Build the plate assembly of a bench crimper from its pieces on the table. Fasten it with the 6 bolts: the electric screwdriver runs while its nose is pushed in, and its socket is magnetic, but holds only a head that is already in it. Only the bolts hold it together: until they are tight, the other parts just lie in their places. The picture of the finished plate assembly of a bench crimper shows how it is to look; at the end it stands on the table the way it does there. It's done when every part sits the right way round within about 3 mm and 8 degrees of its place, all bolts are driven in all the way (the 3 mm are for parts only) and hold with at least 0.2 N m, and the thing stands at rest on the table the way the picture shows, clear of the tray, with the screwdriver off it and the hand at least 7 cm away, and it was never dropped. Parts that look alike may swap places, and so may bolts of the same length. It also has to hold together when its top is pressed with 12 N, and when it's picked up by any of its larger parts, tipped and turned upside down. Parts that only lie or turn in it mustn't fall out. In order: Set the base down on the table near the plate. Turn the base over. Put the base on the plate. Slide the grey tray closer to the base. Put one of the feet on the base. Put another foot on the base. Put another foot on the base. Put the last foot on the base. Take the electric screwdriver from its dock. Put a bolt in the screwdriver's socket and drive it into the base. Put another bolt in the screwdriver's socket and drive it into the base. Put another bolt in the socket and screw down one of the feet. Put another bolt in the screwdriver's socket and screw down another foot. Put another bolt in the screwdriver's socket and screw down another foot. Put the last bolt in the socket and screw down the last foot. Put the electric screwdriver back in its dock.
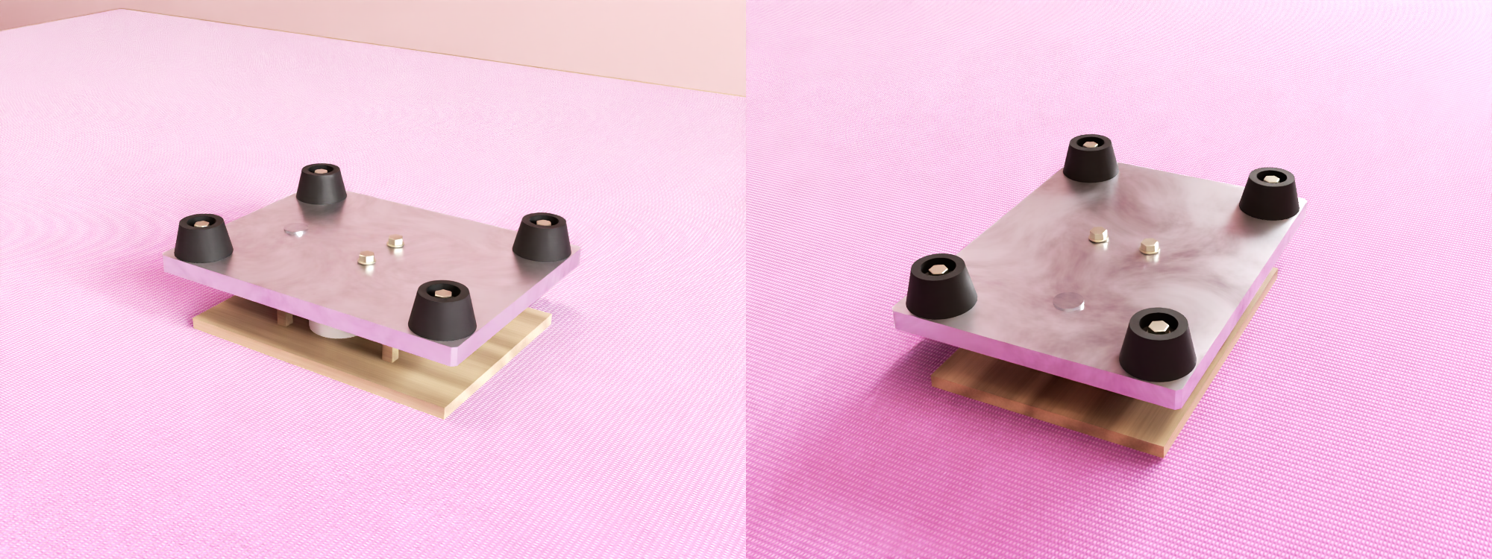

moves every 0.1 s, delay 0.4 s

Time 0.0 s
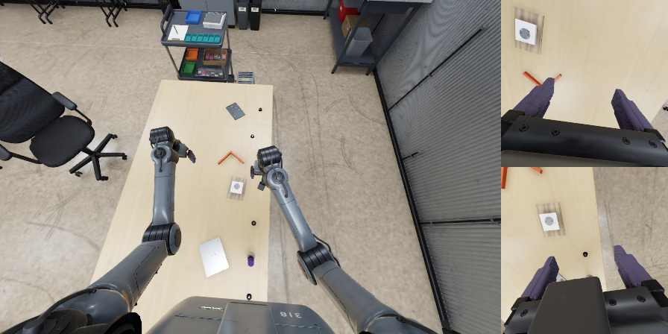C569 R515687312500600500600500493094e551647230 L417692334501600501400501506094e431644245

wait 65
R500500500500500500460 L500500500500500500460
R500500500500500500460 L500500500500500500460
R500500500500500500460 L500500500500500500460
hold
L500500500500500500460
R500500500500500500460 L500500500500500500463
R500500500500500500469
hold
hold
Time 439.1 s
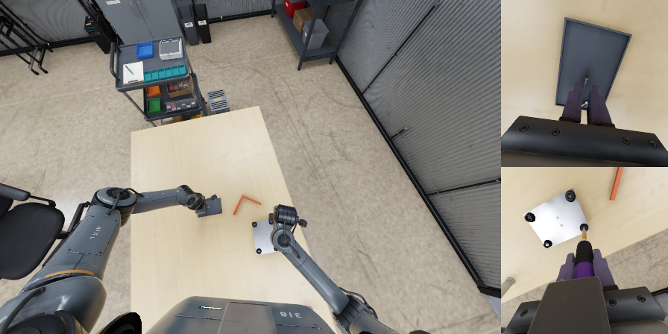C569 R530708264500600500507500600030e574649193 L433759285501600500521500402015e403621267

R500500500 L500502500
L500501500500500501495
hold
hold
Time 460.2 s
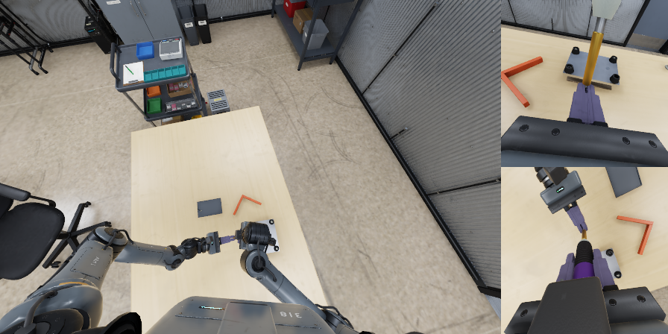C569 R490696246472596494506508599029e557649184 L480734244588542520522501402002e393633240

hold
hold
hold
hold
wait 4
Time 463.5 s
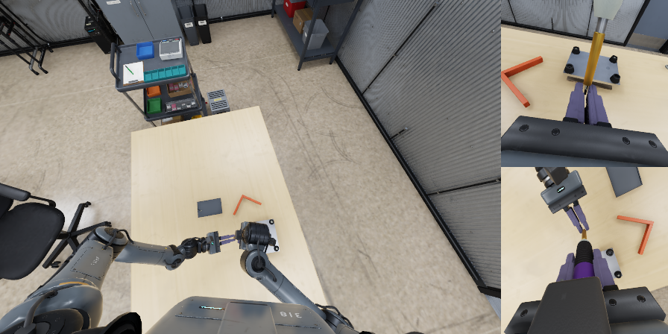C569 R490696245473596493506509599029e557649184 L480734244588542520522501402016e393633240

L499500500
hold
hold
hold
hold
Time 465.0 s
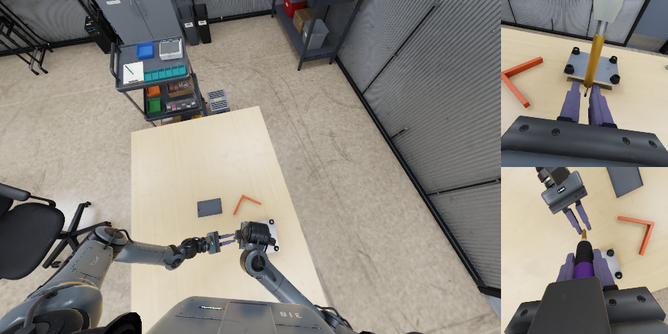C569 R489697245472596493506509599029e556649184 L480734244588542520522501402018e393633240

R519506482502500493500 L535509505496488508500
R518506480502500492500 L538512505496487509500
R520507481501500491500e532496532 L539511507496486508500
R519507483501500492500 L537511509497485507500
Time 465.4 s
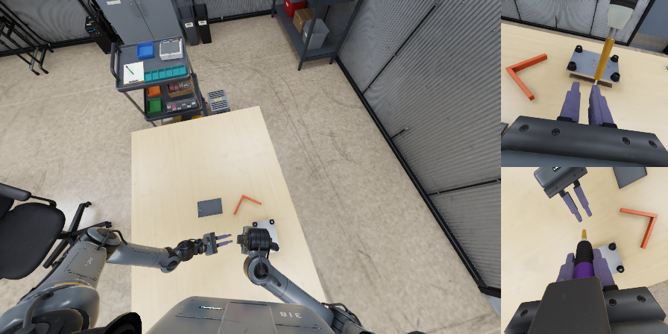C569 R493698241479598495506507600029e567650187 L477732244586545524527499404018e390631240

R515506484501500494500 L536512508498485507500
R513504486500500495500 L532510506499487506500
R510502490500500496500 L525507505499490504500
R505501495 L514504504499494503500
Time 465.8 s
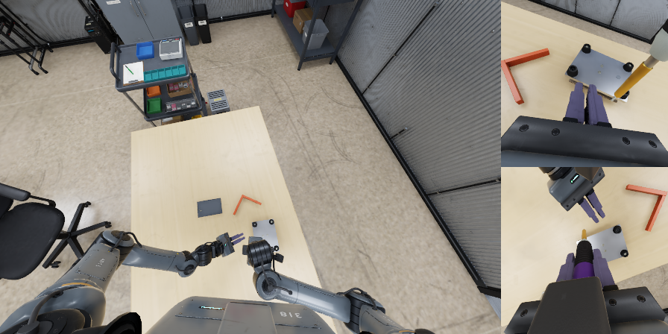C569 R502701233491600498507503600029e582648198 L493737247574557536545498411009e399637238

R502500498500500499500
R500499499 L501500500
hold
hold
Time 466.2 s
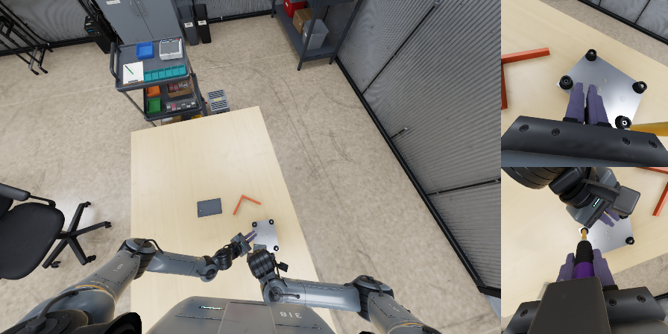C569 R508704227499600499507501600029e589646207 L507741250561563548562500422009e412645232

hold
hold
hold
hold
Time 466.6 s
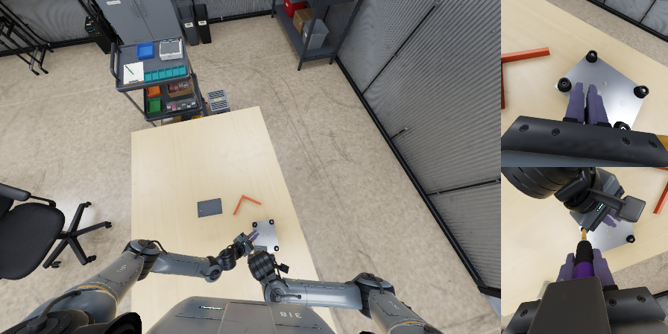C569 R509704226500600499507501600029e590646208 L509742250559564549564500423009e414646232

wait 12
R503504500
R508510500
R509510499
R506507499
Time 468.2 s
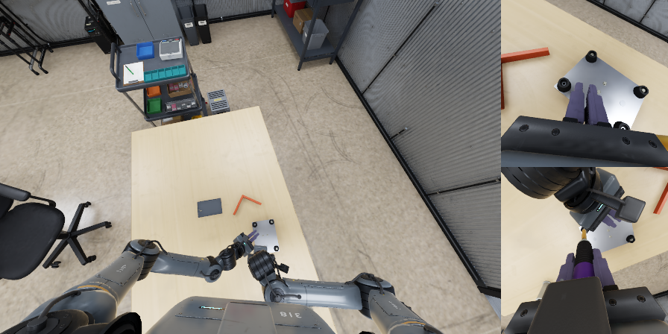C569 R509704226500600499507501600029e590646208 L509742250559564549563500423009e414646232

R502506501
R500506501
R500505500
R500505500
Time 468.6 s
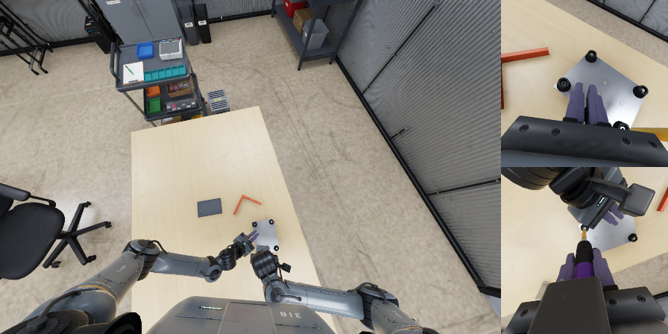C569 R511708226500600499507501600029e590646201 L509742250559564549563500423009e414645232

hold
R500501500
hold
L500500500
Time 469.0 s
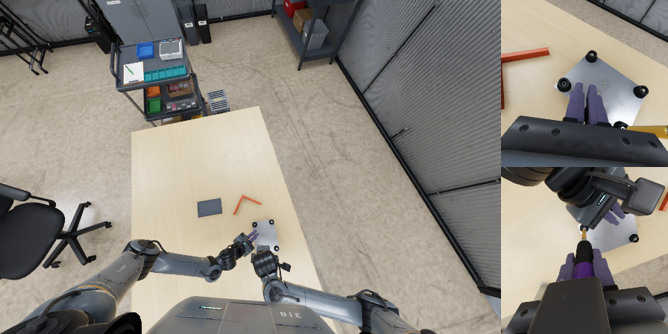C569 R512710226500600499507501600029e588646196 L509742250559564549563500423009e414646232

hold
R499500500
R499503499
R499504499
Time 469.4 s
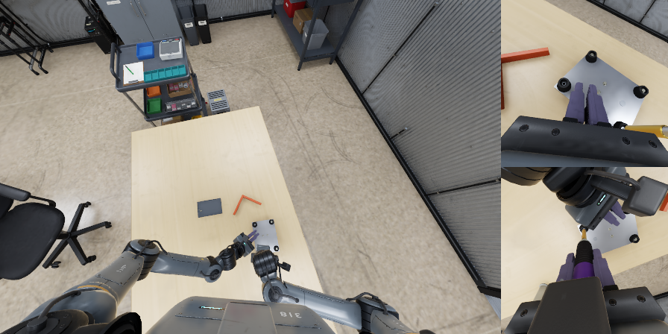C569 R512711226500600499507501600029e588646194 L509742250559564549563500423009e414646232

R500503499
R501503501
R501503501
hold
hold
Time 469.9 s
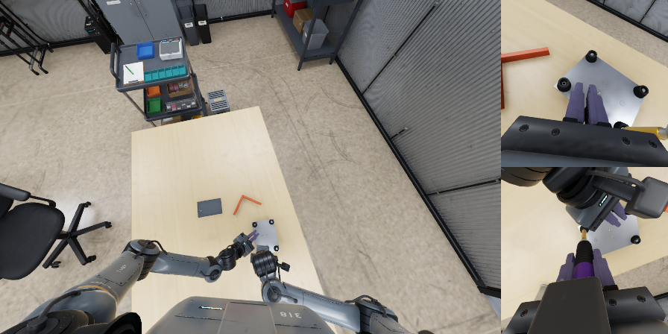C569 R511713226500600499507501600029e587646192 L509742250559564549563500423009e414646232

hold
R501501500
hold
hold
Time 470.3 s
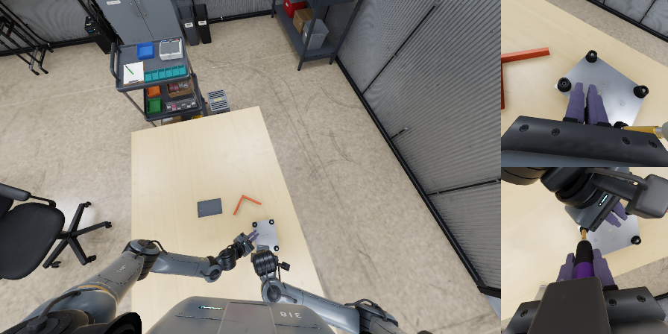C569 R512714226500600499507501600029e586646190 L509742250559564549563500423009e414646232

hold
hold
hold
hold
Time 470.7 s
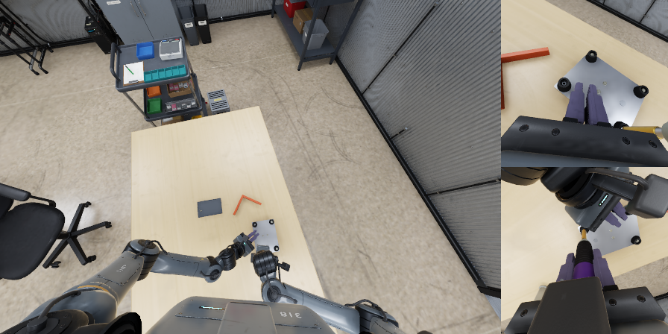C569 R512714226500600499507501600029e586646190 L509742250559564549563500423009e414646232

hold
hold
hold
hold
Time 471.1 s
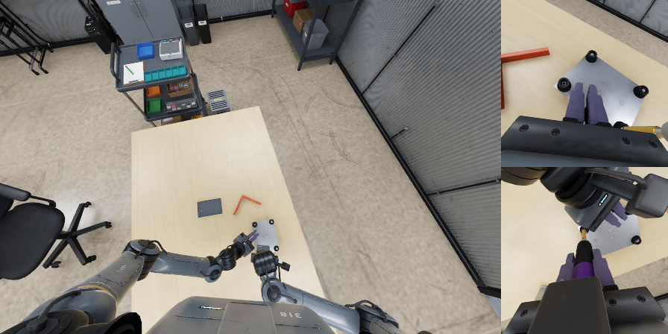C569 R512714226500600499507501600029e586646189 L509742250559564549563500423009e414646232

hold
hold
R501501501
R501501502
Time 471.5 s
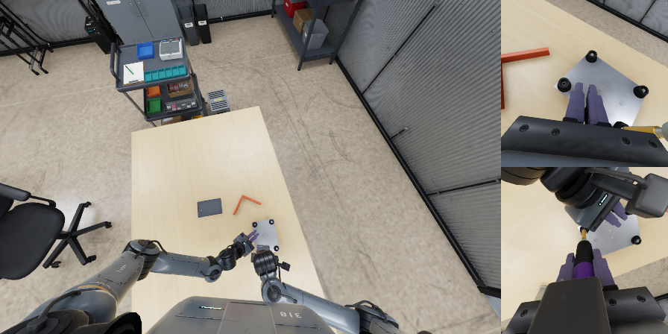C569 R512714226500600499508501600029e585646189 L509742250559564549563500423009e414646232

R501501502
R501501503
hold
R501501501
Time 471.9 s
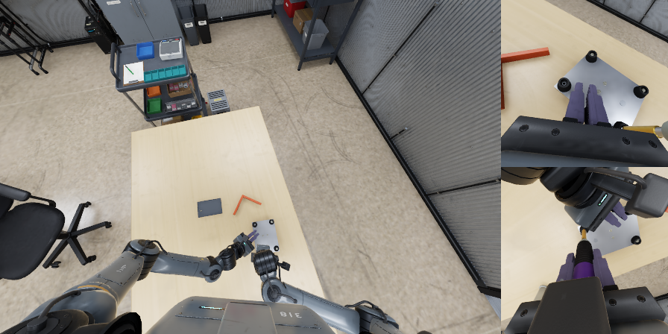C569 R512714226500600499508501600029e585646189 L509742250559564549563500423009e414646232

R501501499
R501501498
hold
hold
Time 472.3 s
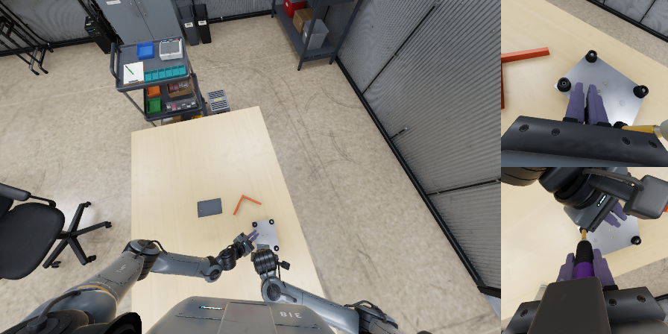C569 R512714226500600498507502600029e585646189 L509742250559564549563500423009e414646232

R500501500
hold
hold
hold
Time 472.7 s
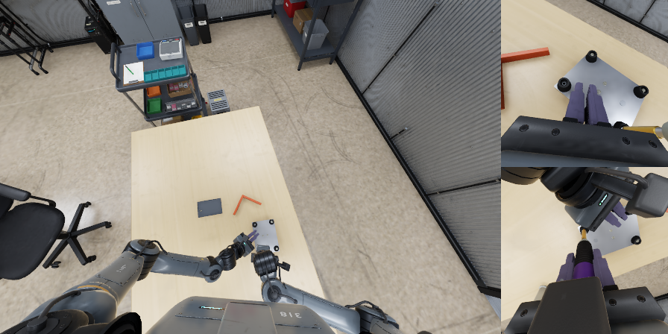C569 R512714226500600499507501600029e586646189 L509742250559564549563500423009e414646232

hold
hold
hold
hold
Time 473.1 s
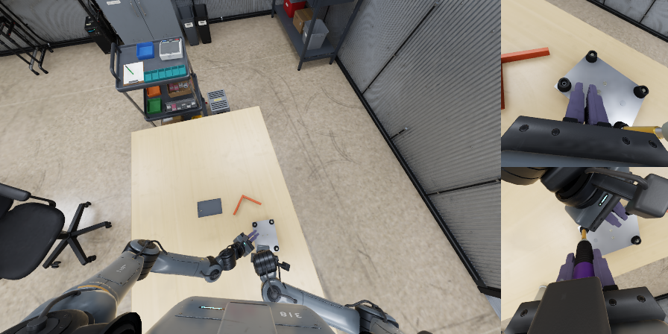C569 R512714226500600499508501600029e586646189 L509742250559564549563500423009e414646232

hold
hold
hold
hold
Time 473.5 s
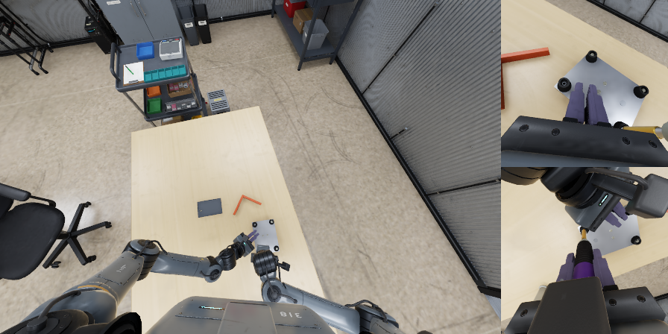C569 R512714226500600499508501600029e586646189 L509742250559564549563500423009e414646232

hold
hold
hold
hold
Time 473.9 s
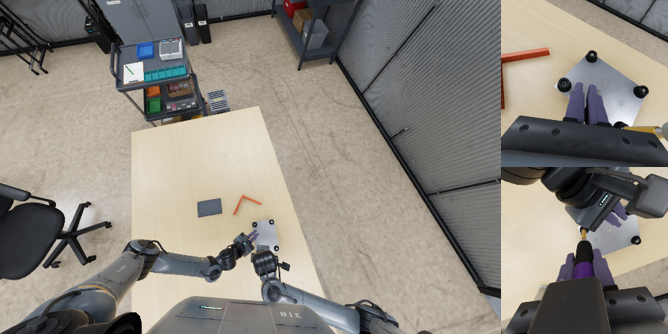C569 R512714226500600499507501600029e586646189 L509742250559564549563500423009e414646232

R501502500 L500500496500503500500
R502503500 L500499491500508500500
R501505500 L501499488500511500500
R502507500 L501499489500511500500
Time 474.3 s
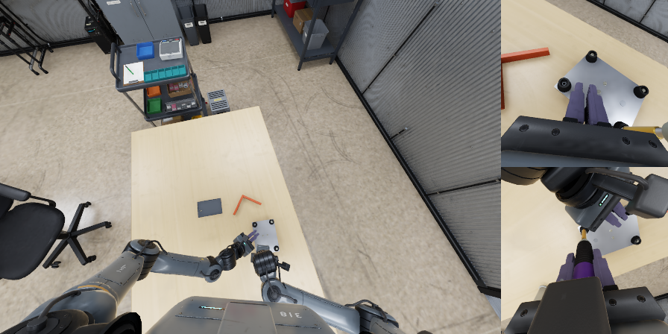C569 R512714226500600499507501600029e586646189 L509742250559564549563500423009e414646232

R502506500 L500500491500508500500
R502505500
hold
hold
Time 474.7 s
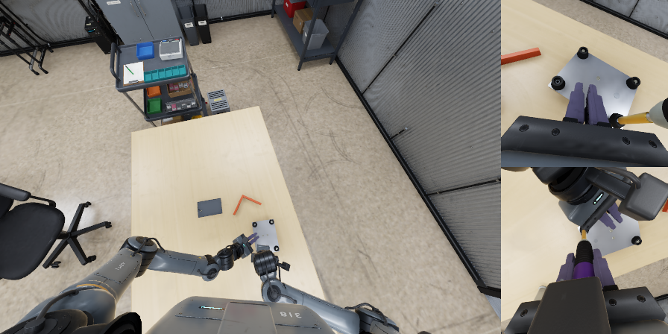C569 R512715226500600499507501600029e585646187 L509741246565564541554500416009e412644234

R501506499
hold
hold
R502506500
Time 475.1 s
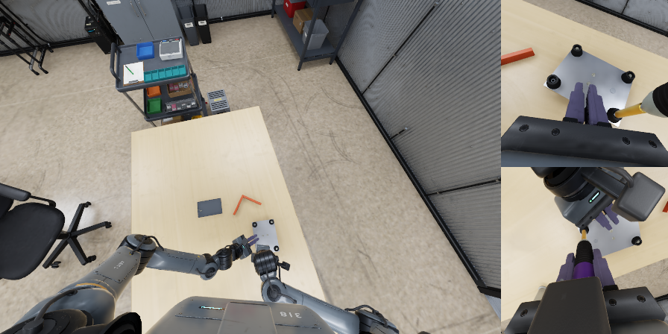C569 R512715226499600499507501600029e584646186 L509741245566564538549501413009e411644235

R502506499
hold
R502506499501499499500
hold
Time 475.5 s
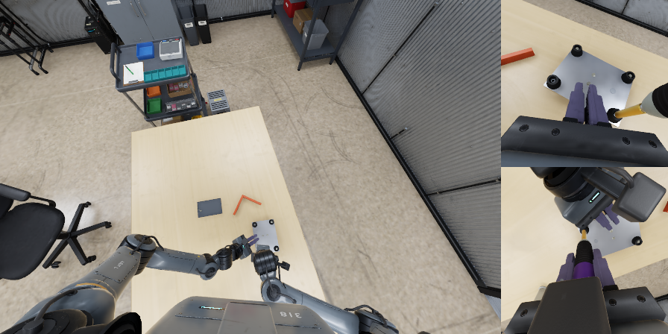C569 R512715226500600499508501600029e584646186 L509741245566564538549501413009e411644235

hold
hold
hold
hold
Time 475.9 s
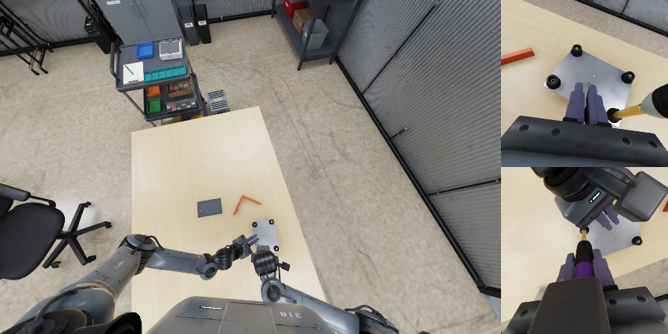C569 R512715226500600500507500600029e584646186 L509741245566564538549501413009e411644235

R502506500
hold
hold
hold
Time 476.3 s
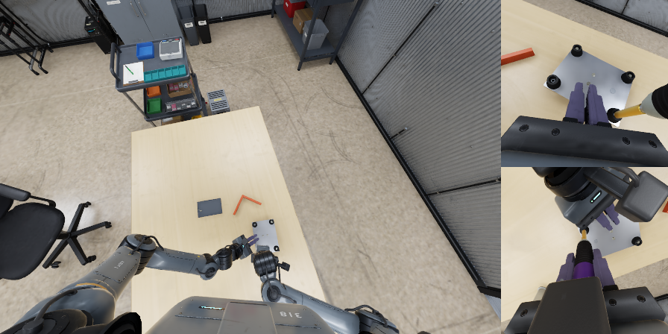C569 R512715226499600499507501600029e585646186 L509741245566564538549501413009e411644235

R502506500
hold
hold
hold
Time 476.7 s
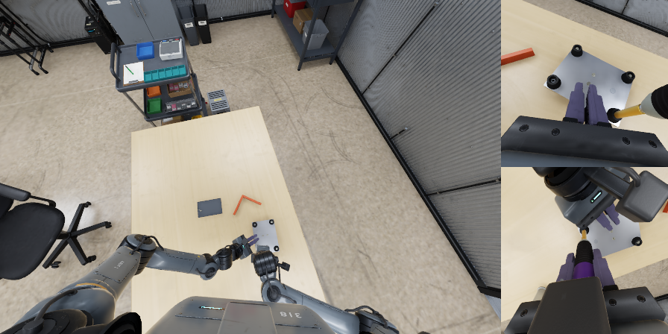C569 R512715226499600499507501600029e584646186 L509741245566564538549501413009e411644235

R502506500
R502506500
hold
R502506500
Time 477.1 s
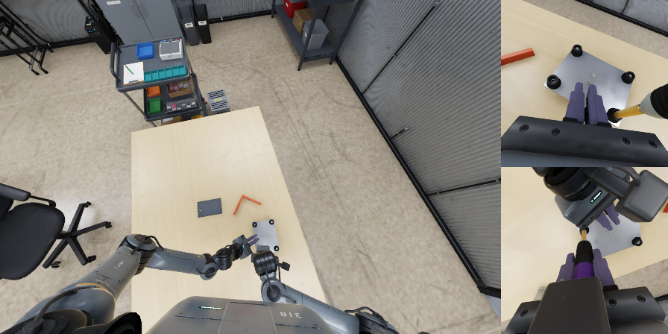C569 R512716226499600499507501600029e584646185 L509741245566564538549501413009e411644235

L504505502
R502506500 L509514505
L512518506
L509517504
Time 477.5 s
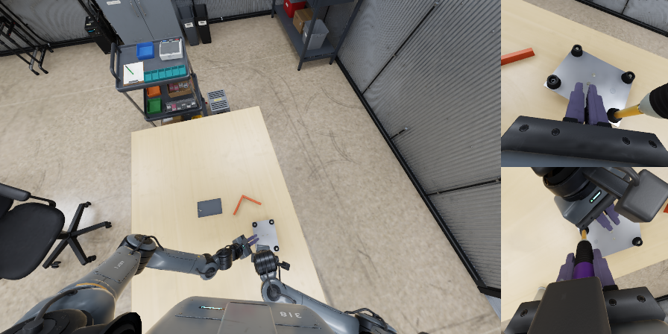C569 R512716226499600499507501600029e584646184 L509741245566564538549501413009e411644235

L505512503
L502508502
L500506501
L499506500
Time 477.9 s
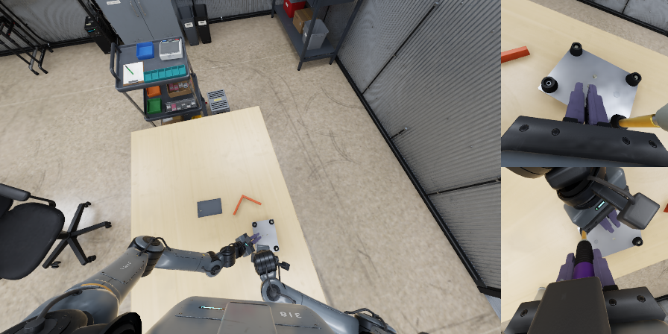C569 R512716226500600500507500600029e583646184 L513747247567564538549500413009e417646234

L499504499
hold
hold
hold
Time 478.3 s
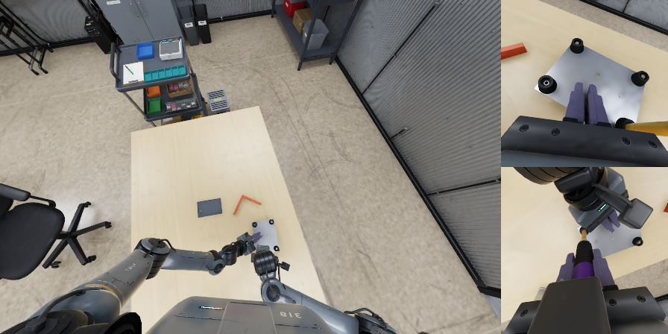C569 R512716226500600500507500600029e584646184 L514751248567564538549500413009e421647233

hold
hold
hold
hold
